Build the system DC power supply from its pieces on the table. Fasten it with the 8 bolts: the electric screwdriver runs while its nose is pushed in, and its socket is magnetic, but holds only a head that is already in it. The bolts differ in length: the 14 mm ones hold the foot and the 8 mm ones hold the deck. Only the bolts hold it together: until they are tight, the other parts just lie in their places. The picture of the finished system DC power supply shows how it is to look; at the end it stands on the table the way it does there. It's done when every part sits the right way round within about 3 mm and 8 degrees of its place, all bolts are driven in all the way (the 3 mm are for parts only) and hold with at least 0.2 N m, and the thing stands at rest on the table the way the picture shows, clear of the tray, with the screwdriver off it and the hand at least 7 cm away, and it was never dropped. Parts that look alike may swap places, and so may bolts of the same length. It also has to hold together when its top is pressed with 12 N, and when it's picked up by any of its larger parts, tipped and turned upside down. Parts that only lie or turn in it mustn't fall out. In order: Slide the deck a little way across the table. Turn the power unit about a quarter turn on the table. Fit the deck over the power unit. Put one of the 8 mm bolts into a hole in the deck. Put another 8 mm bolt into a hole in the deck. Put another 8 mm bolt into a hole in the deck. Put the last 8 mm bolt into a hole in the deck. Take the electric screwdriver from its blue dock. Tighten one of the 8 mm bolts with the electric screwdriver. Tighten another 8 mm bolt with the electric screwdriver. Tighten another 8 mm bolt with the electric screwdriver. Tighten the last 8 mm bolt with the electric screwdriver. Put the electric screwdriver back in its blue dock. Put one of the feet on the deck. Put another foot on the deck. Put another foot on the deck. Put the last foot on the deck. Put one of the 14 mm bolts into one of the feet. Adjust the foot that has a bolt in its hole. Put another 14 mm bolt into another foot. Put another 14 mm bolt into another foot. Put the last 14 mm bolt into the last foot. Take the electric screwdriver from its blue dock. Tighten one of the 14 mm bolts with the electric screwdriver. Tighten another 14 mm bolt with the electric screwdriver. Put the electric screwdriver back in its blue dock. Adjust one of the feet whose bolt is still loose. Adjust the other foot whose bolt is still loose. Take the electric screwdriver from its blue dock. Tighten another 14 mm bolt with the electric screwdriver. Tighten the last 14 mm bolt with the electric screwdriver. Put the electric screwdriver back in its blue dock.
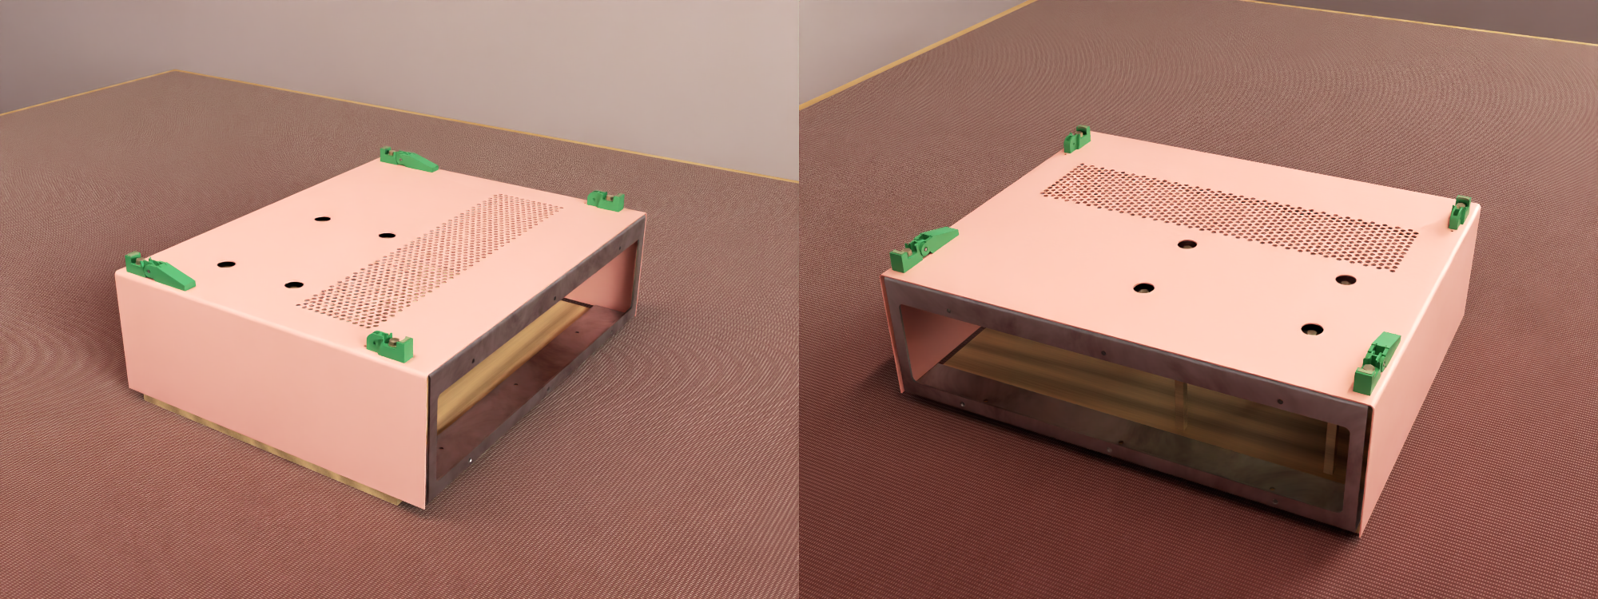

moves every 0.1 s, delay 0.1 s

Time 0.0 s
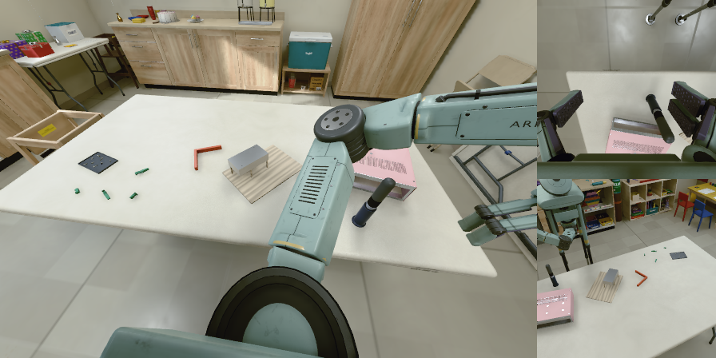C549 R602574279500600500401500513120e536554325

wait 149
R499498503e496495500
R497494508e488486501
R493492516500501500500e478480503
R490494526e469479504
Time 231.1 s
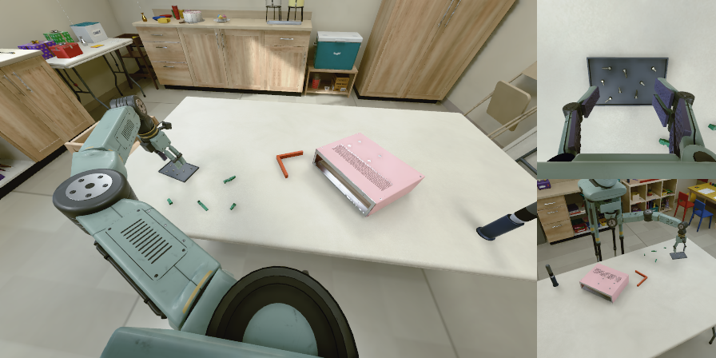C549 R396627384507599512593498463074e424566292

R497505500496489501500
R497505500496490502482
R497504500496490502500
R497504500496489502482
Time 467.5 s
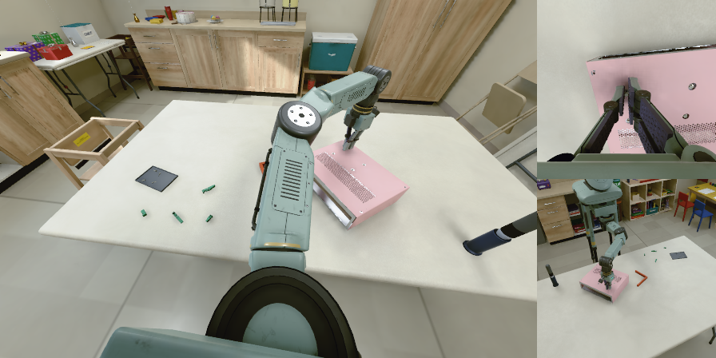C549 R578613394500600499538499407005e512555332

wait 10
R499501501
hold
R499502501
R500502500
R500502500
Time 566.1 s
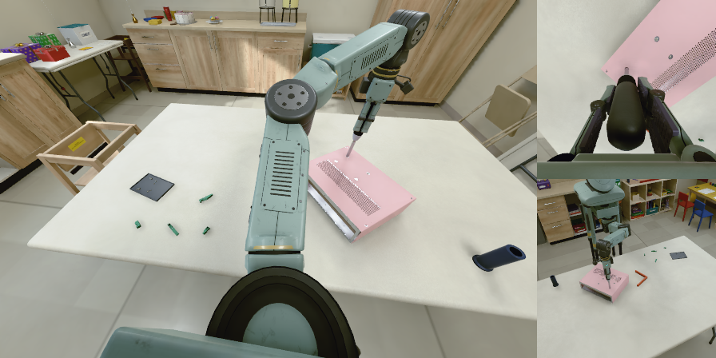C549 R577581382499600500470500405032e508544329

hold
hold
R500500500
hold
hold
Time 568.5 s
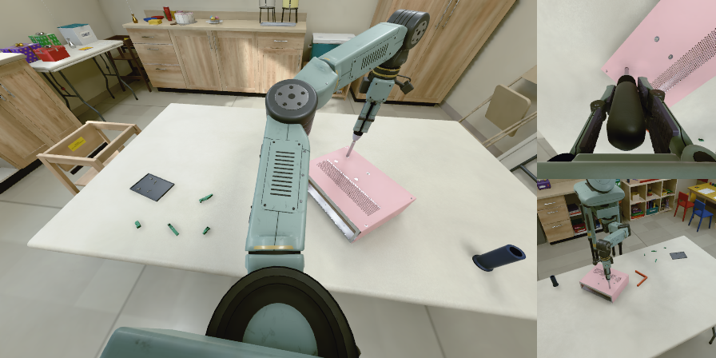C549 R576581382499600500470500405032e508544329

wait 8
R500500500
hold
R499500500
hold
R499500501
hold
hold
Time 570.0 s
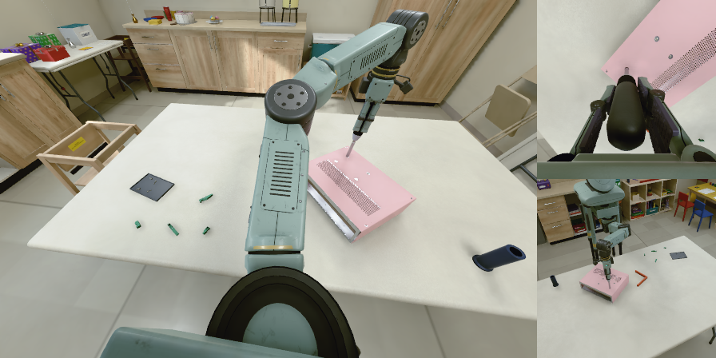C549 R576581383499600500470499405032e508544329

R500500500
R501500499
hold
hold
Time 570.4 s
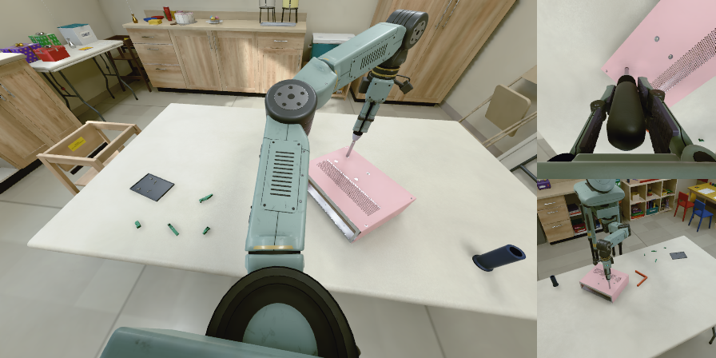C549 R576581383499600500470500405032e508544329

R501501499
R501500499
R501500499
R501500499
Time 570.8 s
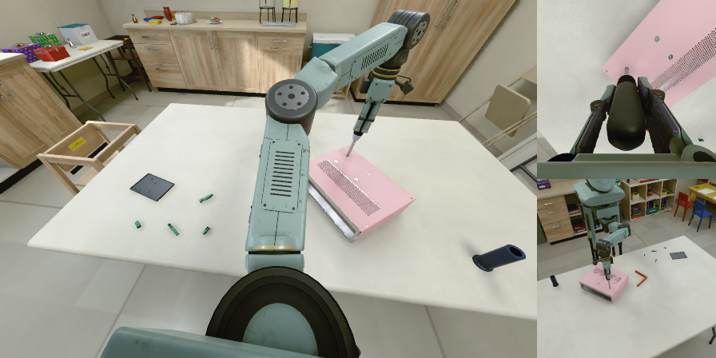C549 R577581382498600500470500405032e508544329

R501500499499500499500
hold
hold
R500500500
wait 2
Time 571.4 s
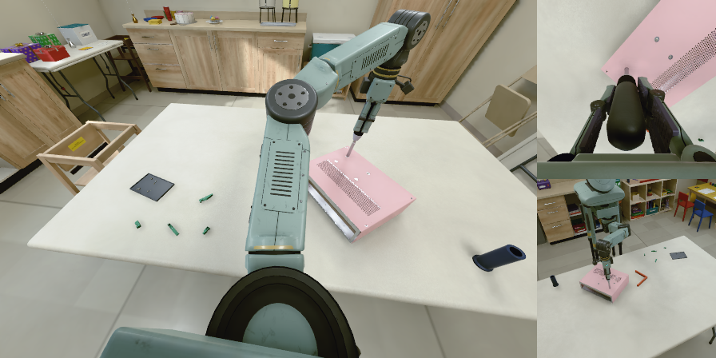C549 R577581382499600500470500405032e508544329

hold
hold
hold
hold
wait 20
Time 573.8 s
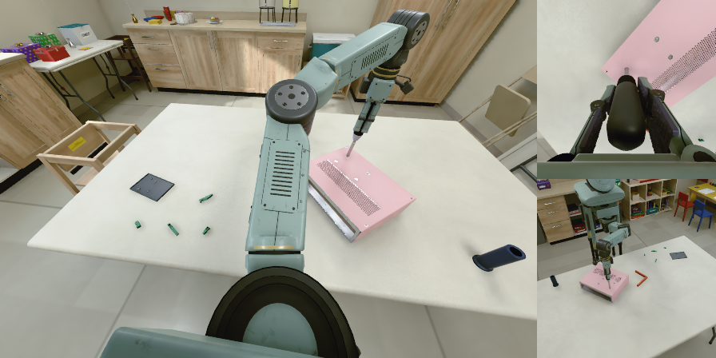C549 R577581382499600500470500405032e508544329

R500501500
R500502500
R500503500
hold
R500503500
R500503500
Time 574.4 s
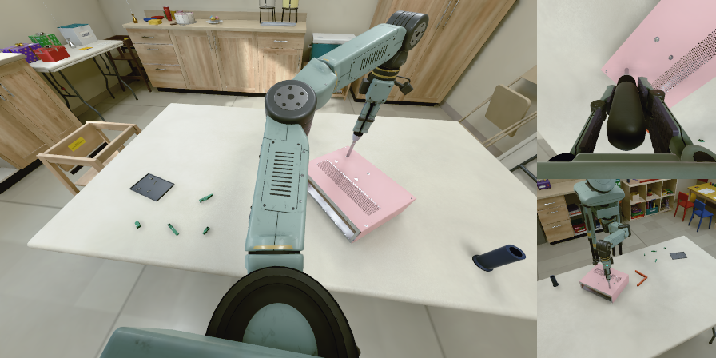C549 R577582382499600500470500405032e508544329

hold
R500503500
R500504500
hold
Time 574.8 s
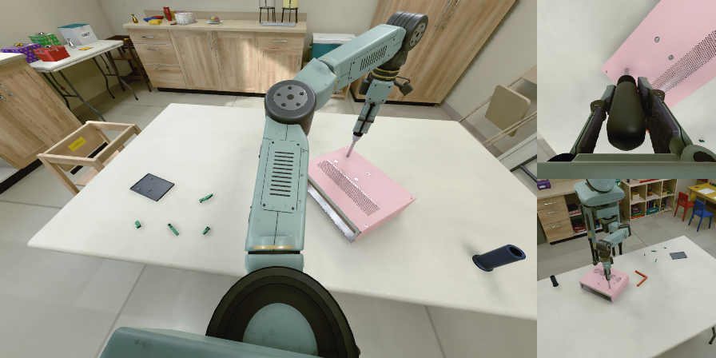C549 R577582382499600500470500405032e508544329

hold
R500504500
hold
hold
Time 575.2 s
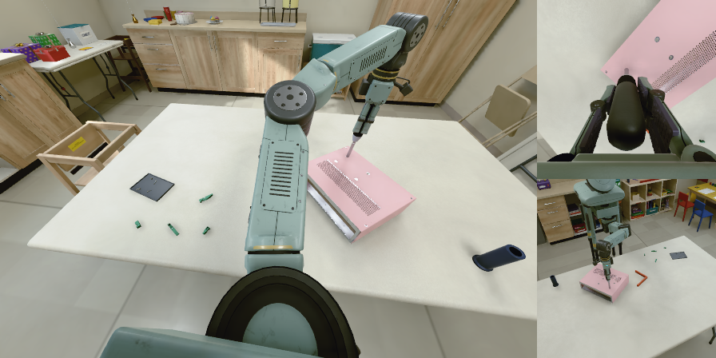C549 R577582382499600500470500405032e508544329

hold
R500504500
hold
R500504500
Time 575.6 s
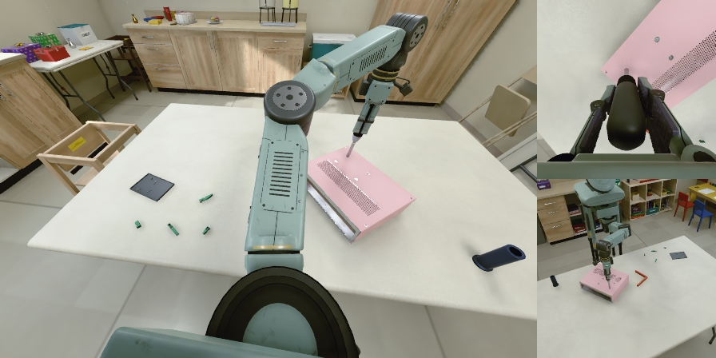C549 R577583382499600500470500405032e508544329

hold
R500505501
hold
hold
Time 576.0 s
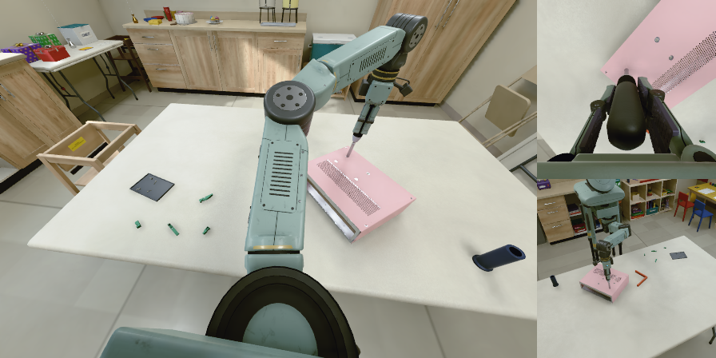C549 R577583382499600500470500405032e508545329

hold
hold
hold
hold
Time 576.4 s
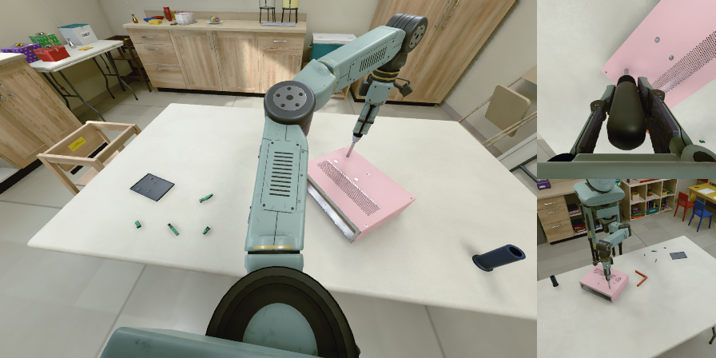C549 R577583382499600500470500405032e508545329

hold
hold
R500505500
hold
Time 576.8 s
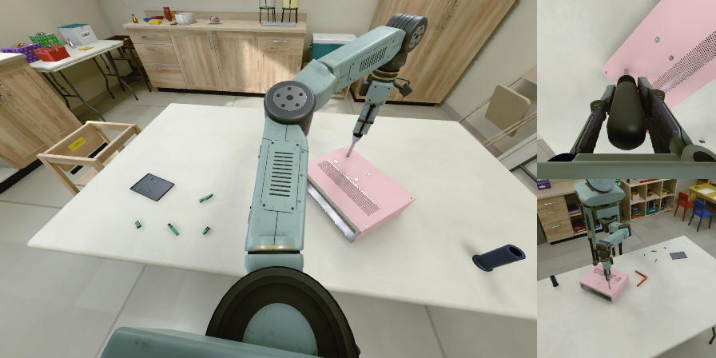C549 R577583382499600500470500405032e508545329

hold
hold
hold
hold
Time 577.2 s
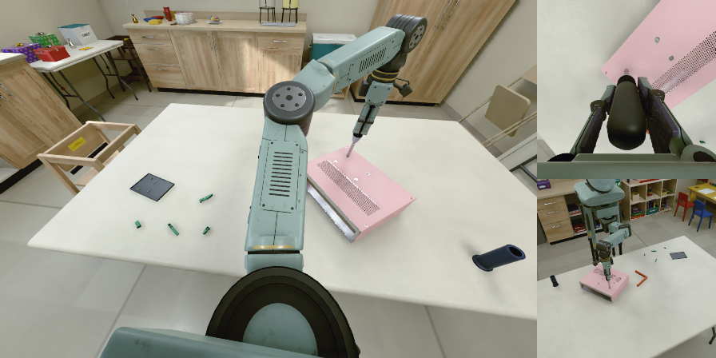C549 R577583382500600500470500405032e507545329

hold
hold
R499504501
hold
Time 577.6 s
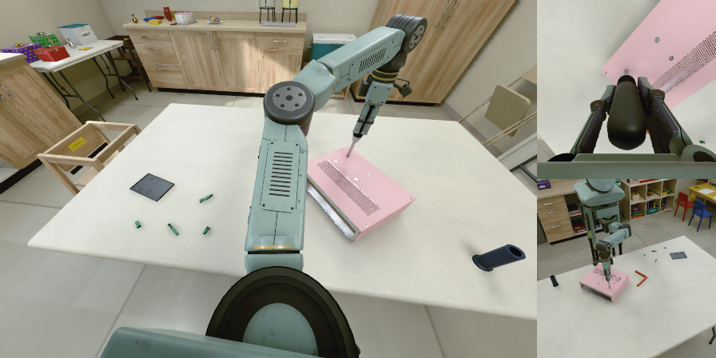C549 R577583382500600500470500405032e507545329

hold
hold
hold
hold
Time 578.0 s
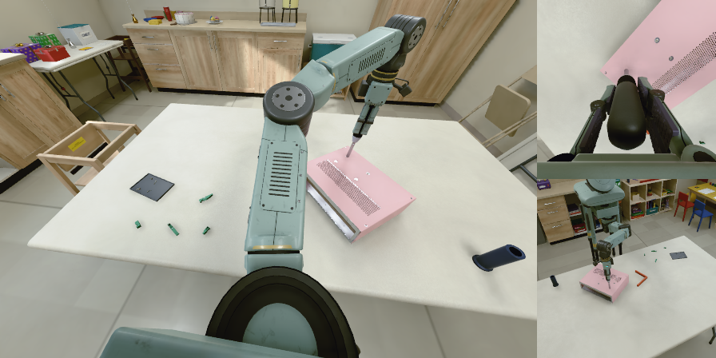C549 R577583382500600500470500405032e507545329

hold
hold
hold
hold
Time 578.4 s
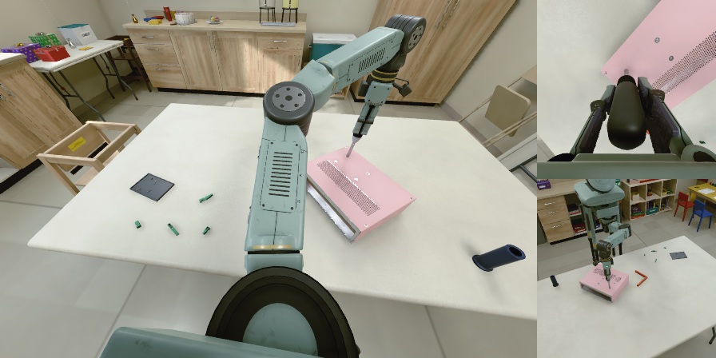C549 R577583382500600500470500405032e507545329

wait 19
R500502501
R500497501
R500490499
R502483493
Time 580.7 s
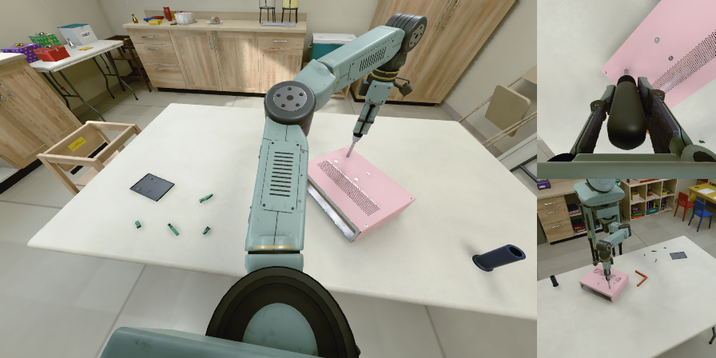C549 R577582382499600499470499405032e508544329

R506478481
R512486468
R515495462
R514499463499500499500
